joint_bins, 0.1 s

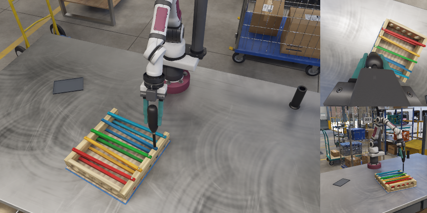R joints -10 17 102 -13 50 -12, 443 83 984, 29 5 -95, 16 -99 -1, 36. Camera 1027 354 1741, -63 -26 -73, -36 93 -2

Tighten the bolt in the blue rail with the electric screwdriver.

128 128 128 128 127 128 0
